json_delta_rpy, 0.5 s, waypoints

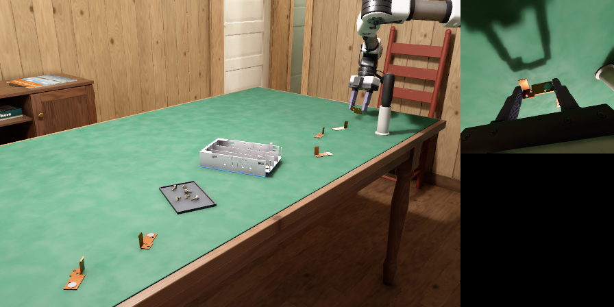R 652 14 810, -2 35 -94, -96 26 11, 55. Base. Camera -94 1542 1224, 64 -68 -35, -73 -68 0

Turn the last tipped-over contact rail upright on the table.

{"arm": {"position": {"x": 1.6, "y": 4.2, "z": -4.0}, "rotation": {"roll": -23.8, "pitch": 11.1, "yaw": -8.6}, "grip": 0.47}, "base": {"forward": 0.1, "left": -0.4, "turn_left": 0.0}}
